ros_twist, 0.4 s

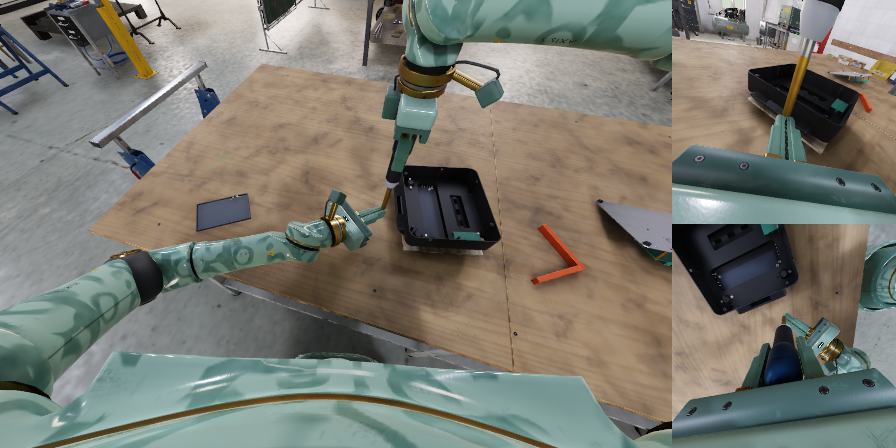R 488 -97 255, 0 1 -100, -99 16 0, 35. L 482 -87 83, 54 -80 -24, -83 -56 0, 1. Base. Head 3 58. Camera 161 3 536, 53 2 -85, 5 -100 0

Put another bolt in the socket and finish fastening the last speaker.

right_twist: {linear: {x: 0.005, y: 0.000, z: -0.003}, angular: {x: -0.01, y: 0.01, z: -1.31}}
right_gripper: {position: 0.025}
left_twist: {linear: {x: 0.001, y: -0.001, z: 0.001}, angular: {x: 0.00, y: 0.00, z: 0.00}}
left_gripper: {position: 0.000}
cmd_vel: {linear: {x: 0.000, y: 0.000}, angular: {z: 0.000}}
head: {pan: 0.00, tilt: 0.00}
